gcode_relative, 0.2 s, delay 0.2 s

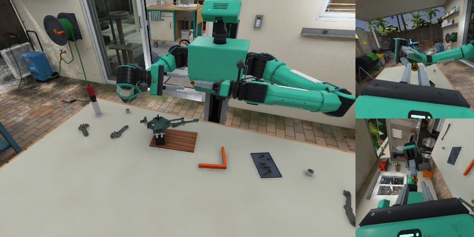R 553 -44 1177, -44 88 -16, 34 0 -94, 34. L 533 18 1170, -1 -100 0, -94 1 -34, 19. Base. Camera 1177 195 1510, -73 -31 -61, -37 93 -3

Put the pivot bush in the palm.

T1 G91 G1 X-3.2 Y7.3 Z-1.1
T2 G91 G1 X0.0 Y0.0 Z0.0 A0.0 B0.0 C0.0 S13.2
